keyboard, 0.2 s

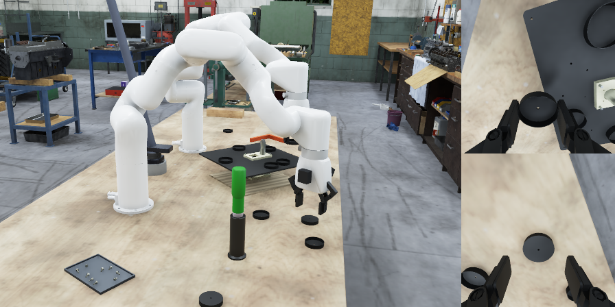R 247 538 1251, 0 100 0, 74 0 -67, 72. L 249 446 1674, 0 100 0, -95 0 -32, 51. Camera 596, 1 29 96, 100 -2 0

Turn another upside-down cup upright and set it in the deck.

R> f1 L> a16 f4 s34 x9
